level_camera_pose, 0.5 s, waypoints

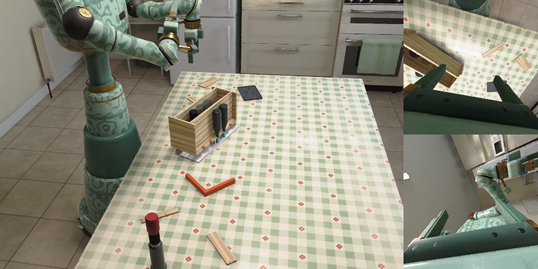R -111 439 1465, 12 -31 94, -11 94 32, 110. L -59 661 1672, 0 100 0, 18 0 98, 110. Base. Camera 1723, -2 54 84, 100 4 0
R472610616512469594489594532110 L485665668500600500518500598110 B500500500

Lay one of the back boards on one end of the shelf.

R461628612477528593560580491110
